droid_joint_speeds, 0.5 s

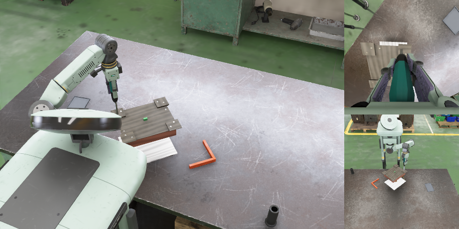R joints -78 116 67 91 62 110 -159, 642 199 336, 1 -1 -100, 70 72 0, 27. Torso joints 615. Base. Camera -470 -560 1448, 67 29 -69, 39 -92 -1

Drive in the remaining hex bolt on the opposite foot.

[-0.01, -0.02, 0.01, 0.03, 0.01, -0.02, -0.01, 1.00, 0.000, 0.000, 0.000, 0.000]
